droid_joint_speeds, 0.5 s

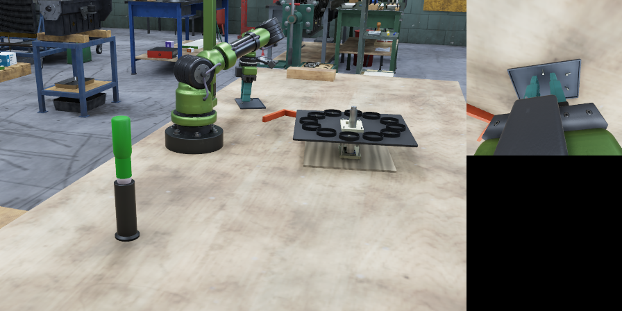R joints -54 72 70 73 -89 91 -115, 1 524 27, -6 -3 -100, -47 88 0, 24. Camera 563 -1418 504, -28 90 -33, 95 30 1

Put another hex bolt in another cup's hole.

[0.01, 0.03, -0.02, 0.02, -0.01, -0.05, 0.06, 0.84]
